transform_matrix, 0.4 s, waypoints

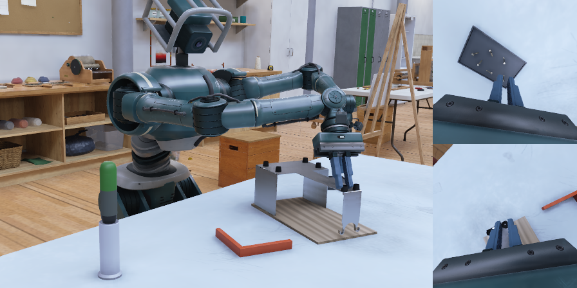R 649 -94 138, 41 -35 -84, -64 -77 1, 14. L 432 311 62, 0 0 -100, 91 -43 0, 12. Base. Camera 1180 -1194 465, -63 75 -20, 76 65 2
right matrix: 0.650 -0.641 0.409 0.649 -0.537 -0.767 -0.350 -0.094 0.538 0.008 -0.843 0.138; gripper: 0.014
left matrix: 0.425 0.905 0.003 0.432 0.905 -0.425 0.004 0.311 0.005 0.001 -1.000 0.062; gripper: 0.012
base: 0.000 0.000 0.000

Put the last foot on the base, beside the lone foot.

right matrix: 0.656 -0.641 0.399 0.649 -0.535 -0.767 -0.353 -0.094 0.532 0.018 -0.847 0.137; gripper: 0.025
left matrix: 0.257 0.966 -0.002 0.429 0.966 -0.257 0.000 0.299 0.000 -0.002 -1.000 0.046
